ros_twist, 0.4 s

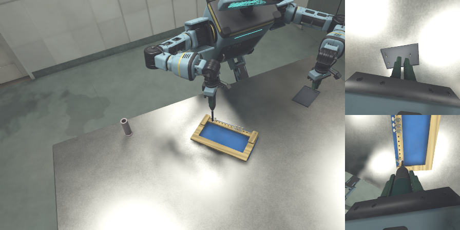R 444 -347 183, 1 0 -100, 75 -66 1, 36. L 520 224 98, 0 0 -100, 7 -100 0, 9. Base. Camera 1320 -745 1197, -65 14 -75, 33 93 -12

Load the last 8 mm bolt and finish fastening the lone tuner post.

right_twist: {linear: {x: 0.000, y: 0.000, z: 0.000}, angular: {x: 0.00, y: 0.00, z: 0.00}}
right_gripper: {position: 0.000}
left_twist: {linear: {x: 0.000, y: -0.032, z: -0.048}, angular: {x: 0.03, y: -0.04, z: 0.38}}
left_gripper: {position: 0.009}
cmd_vel: {linear: {x: 0.000, y: 0.000}, angular: {z: 0.000}}
